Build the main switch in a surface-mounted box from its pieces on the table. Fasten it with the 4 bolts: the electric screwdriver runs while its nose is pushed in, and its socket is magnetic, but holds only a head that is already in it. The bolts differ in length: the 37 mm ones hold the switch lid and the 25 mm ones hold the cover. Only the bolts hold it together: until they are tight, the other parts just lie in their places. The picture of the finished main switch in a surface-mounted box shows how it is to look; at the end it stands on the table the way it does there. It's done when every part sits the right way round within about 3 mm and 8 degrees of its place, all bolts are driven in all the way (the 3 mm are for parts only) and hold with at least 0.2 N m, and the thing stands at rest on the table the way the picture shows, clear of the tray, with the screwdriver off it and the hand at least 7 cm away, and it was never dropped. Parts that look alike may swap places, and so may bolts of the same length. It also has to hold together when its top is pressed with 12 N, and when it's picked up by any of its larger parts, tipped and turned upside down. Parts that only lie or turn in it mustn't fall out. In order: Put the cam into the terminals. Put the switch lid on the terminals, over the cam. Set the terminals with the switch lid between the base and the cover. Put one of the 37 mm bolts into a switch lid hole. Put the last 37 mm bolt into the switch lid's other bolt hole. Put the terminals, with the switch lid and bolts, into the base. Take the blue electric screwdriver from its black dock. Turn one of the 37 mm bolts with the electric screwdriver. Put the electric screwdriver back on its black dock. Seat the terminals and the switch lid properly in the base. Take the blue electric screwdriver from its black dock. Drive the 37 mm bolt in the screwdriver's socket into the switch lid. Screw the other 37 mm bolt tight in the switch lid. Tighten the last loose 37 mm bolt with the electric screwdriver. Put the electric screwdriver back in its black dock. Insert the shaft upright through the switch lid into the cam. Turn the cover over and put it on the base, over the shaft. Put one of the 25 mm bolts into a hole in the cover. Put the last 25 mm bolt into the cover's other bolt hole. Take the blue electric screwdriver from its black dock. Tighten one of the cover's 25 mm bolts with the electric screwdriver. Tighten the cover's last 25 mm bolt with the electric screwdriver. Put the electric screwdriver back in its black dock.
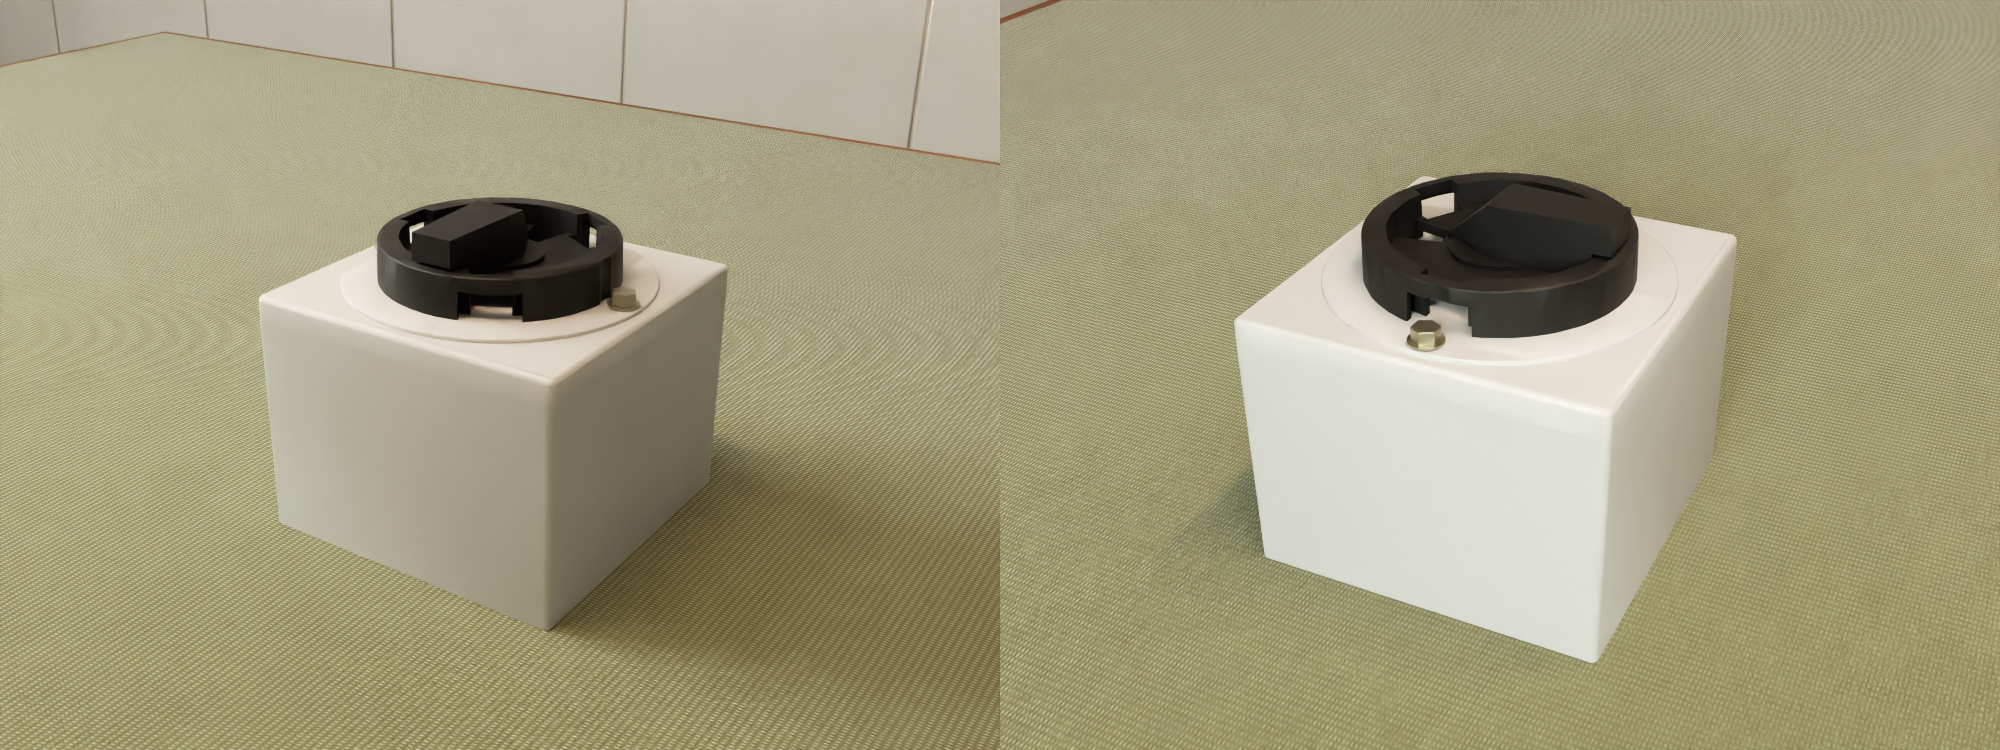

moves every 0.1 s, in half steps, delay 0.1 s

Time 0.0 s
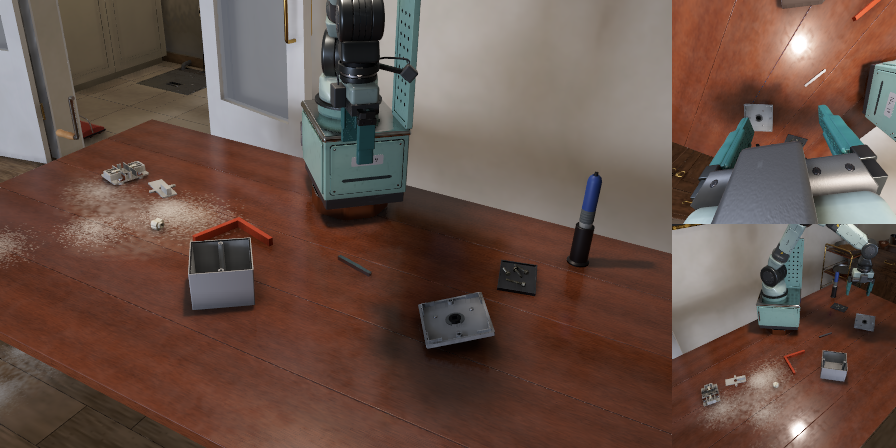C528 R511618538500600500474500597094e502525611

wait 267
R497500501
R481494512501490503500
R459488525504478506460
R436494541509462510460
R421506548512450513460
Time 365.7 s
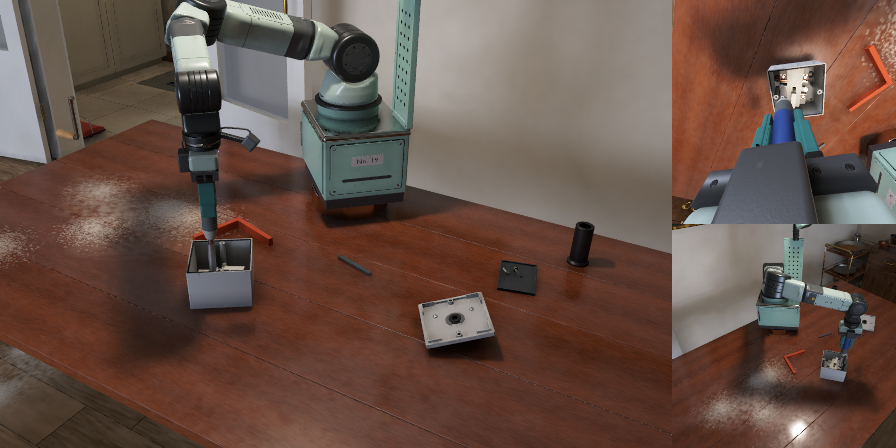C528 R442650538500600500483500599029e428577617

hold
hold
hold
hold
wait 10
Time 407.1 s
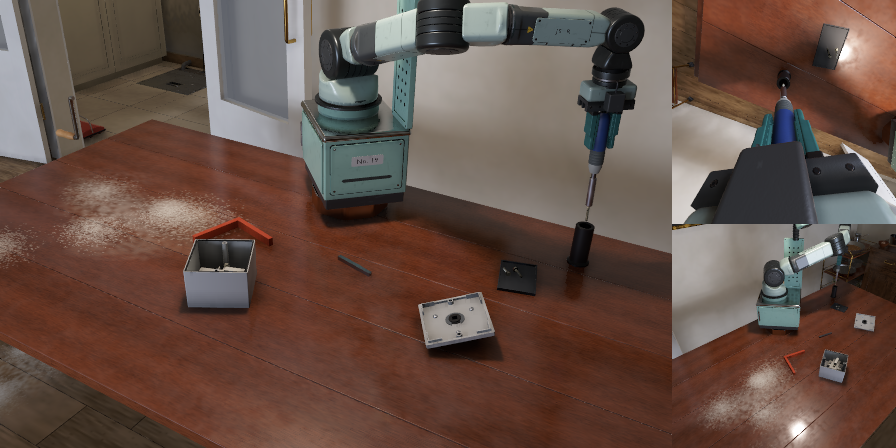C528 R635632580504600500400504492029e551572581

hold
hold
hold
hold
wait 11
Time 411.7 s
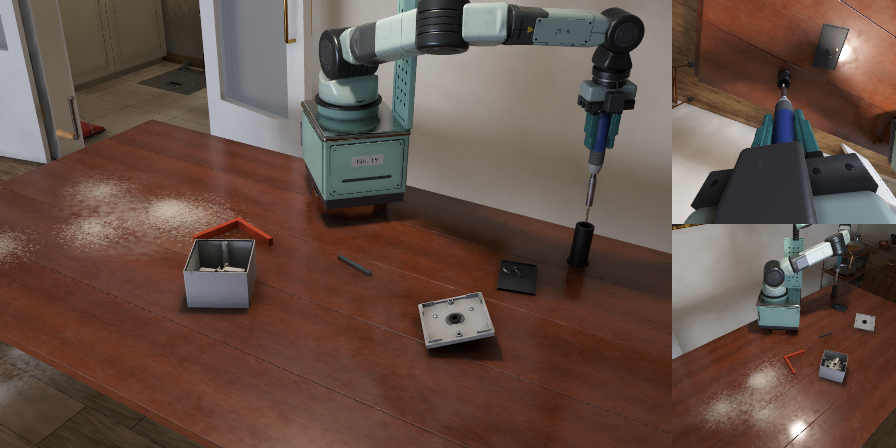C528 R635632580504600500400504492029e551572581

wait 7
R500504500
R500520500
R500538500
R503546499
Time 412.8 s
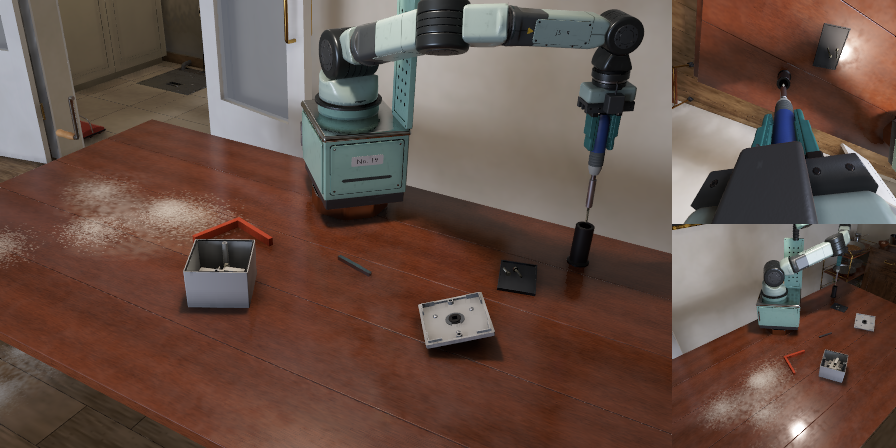C528 R635635580504600500400504492029e551574580

R504546499499500502500e508528495
R504540501
R502538501
R503538499502500501500
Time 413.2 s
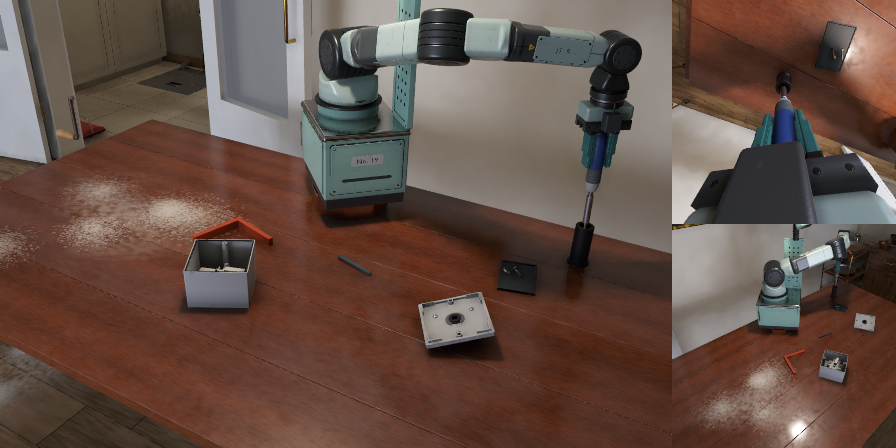C528 R635644580503600500400503492029e552579579

R503538499501500503500
R502536501
R502534501499500502500
R502520501
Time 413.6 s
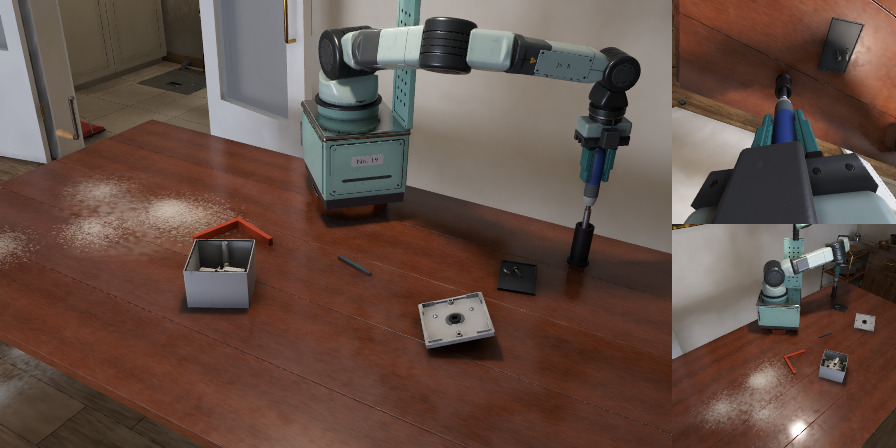C528 R636651580502600500400502492029e554582579

hold
hold
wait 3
R500502500
R500504500
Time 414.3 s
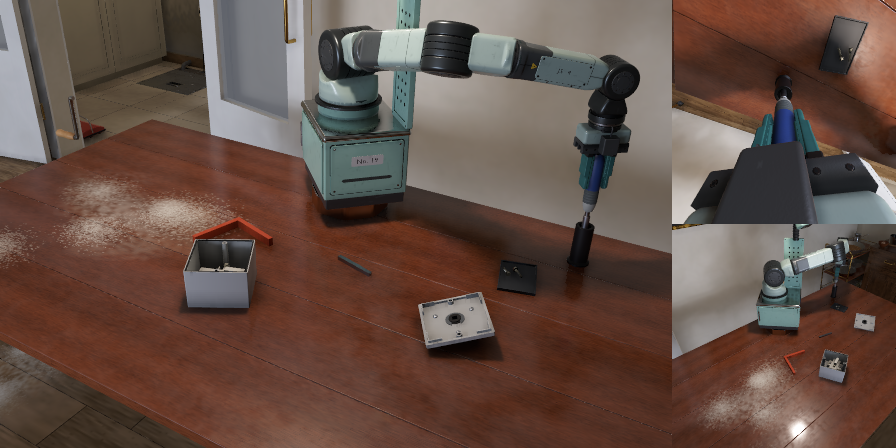C528 R636654580501600500400501492029e555583579

R500506500
R500506500
R500506500
R500506500e501514496
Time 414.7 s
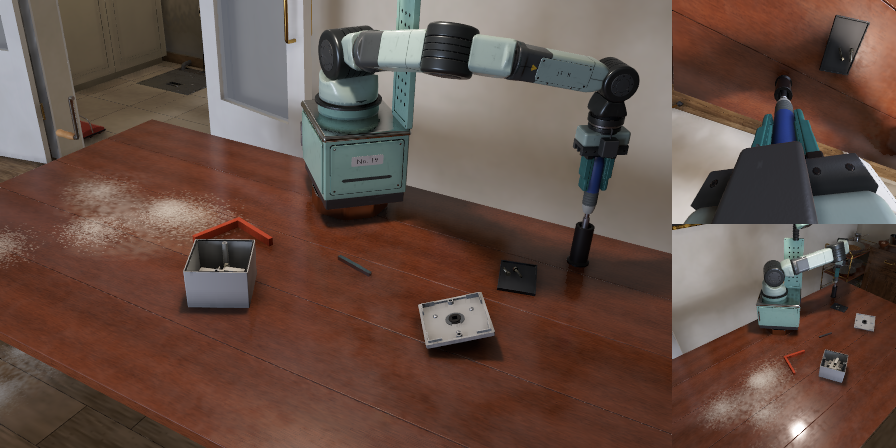C528 R636656580501600500400501492029e555584579

R502506501
R500508500
R502504501e501512498
R500506500
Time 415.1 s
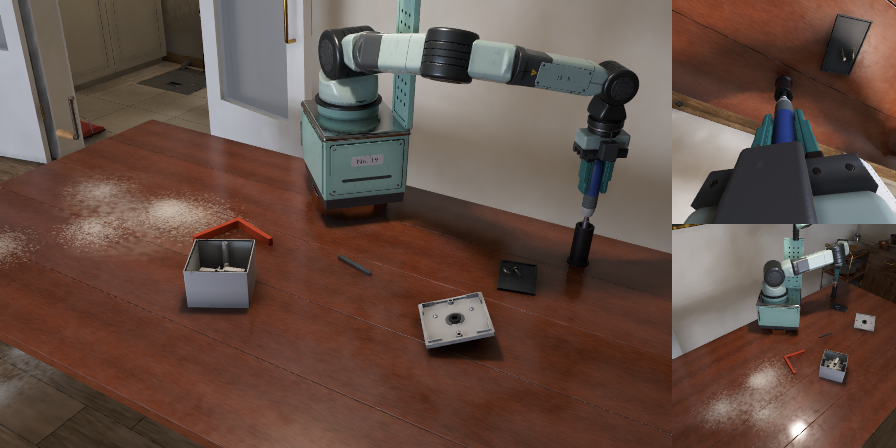C528 R636657580501600500400501492029e555587578

R501506498
R501506498
R500498500
hold
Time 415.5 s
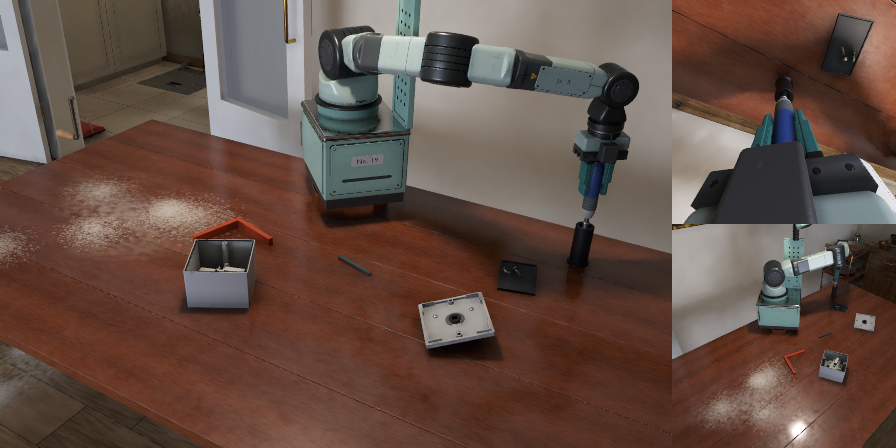C528 R636658580501600501400501492029e555587578

hold
hold
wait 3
R498498499
R496498501501500498500
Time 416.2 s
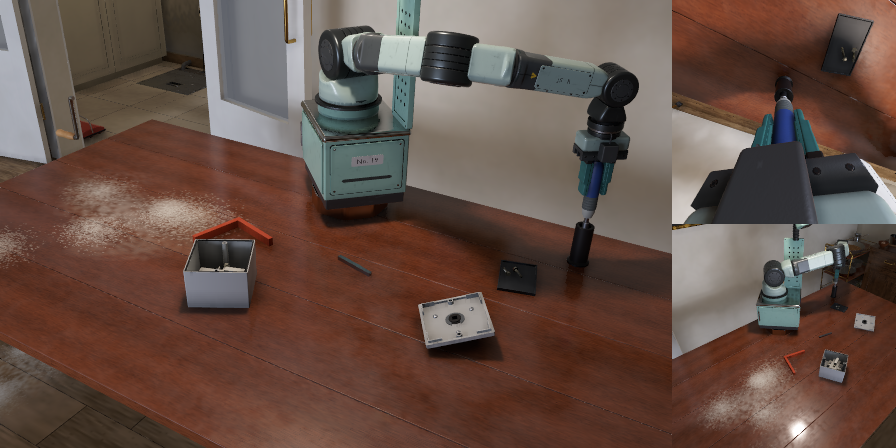C528 R636658580501600500400501492029e555587578

R494500500
R494500500499500496500
R500498500500500500500
R503498499500500500500
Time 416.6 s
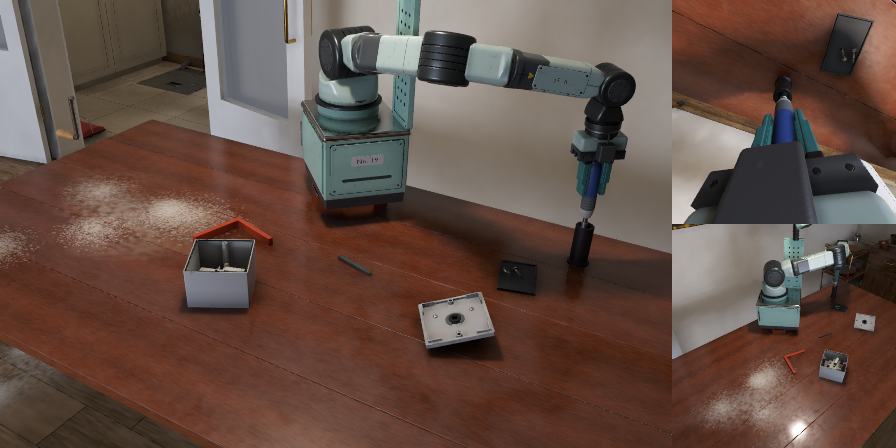C528 R635658580503600500400503492029e553587577

hold
hold
hold
hold
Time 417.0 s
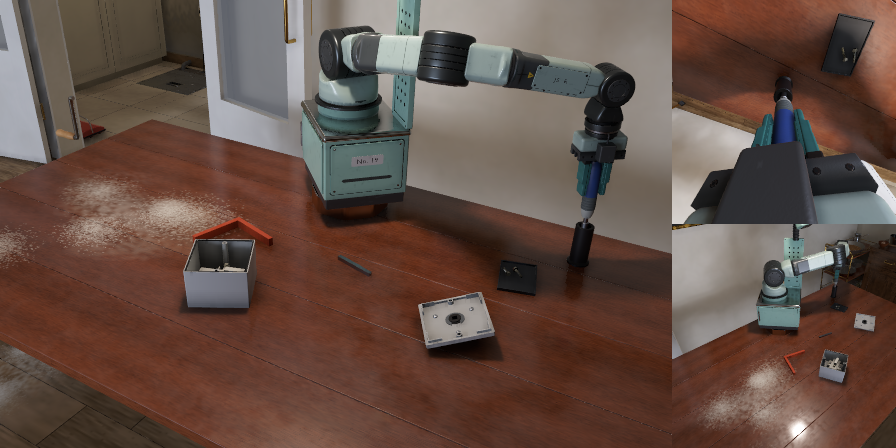C528 R635658580503600500400503492029e553587577

hold
hold
hold
hold
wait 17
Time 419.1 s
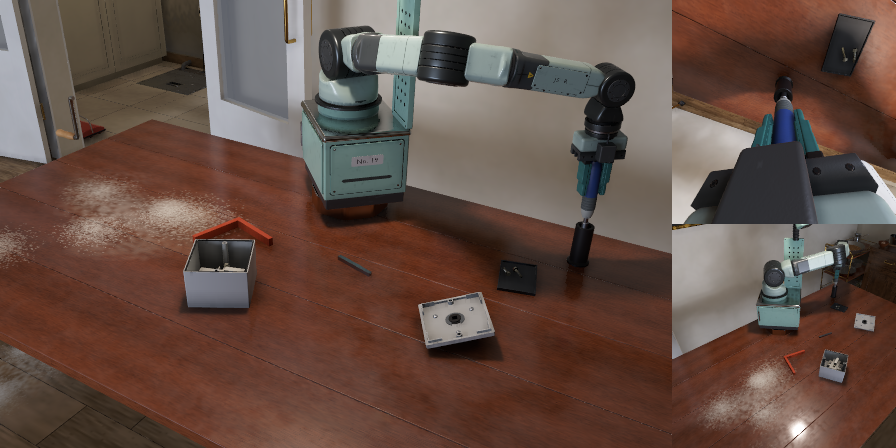C528 R636658580503600500400503492029e553587577

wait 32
R500500500500500500519
hold
hold
hold
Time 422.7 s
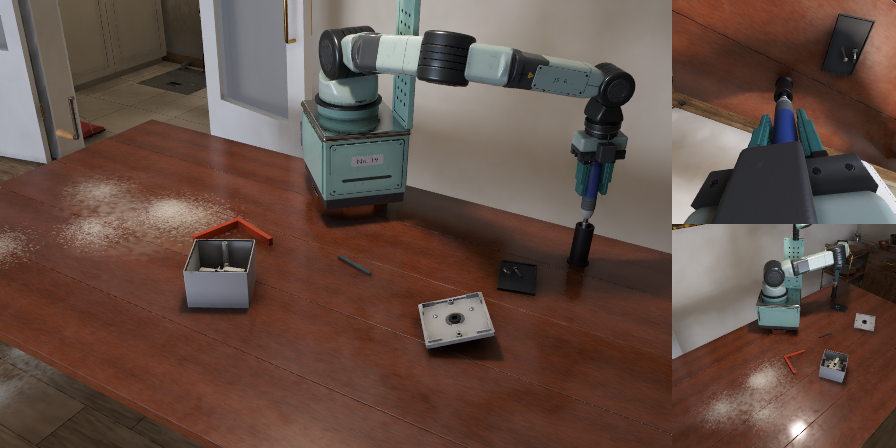C528 R636658580503600500400503492048e553587577

hold
hold
hold
hold
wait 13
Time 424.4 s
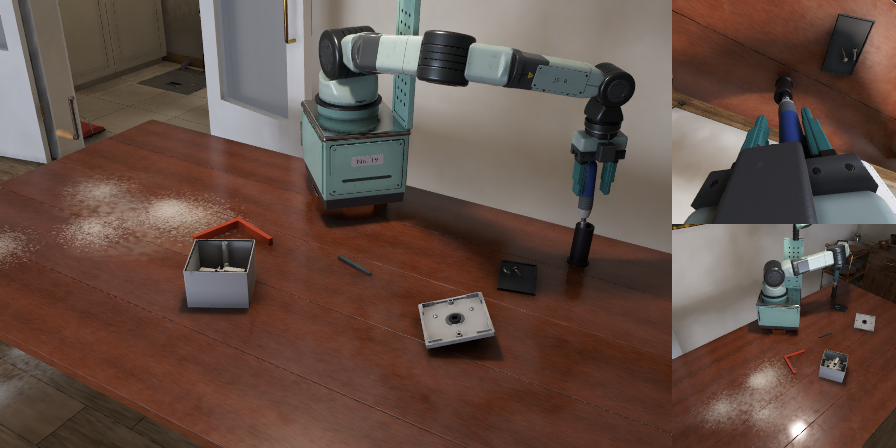C528 R636658580503600500400503492048e553587577

hold
hold
hold
hold
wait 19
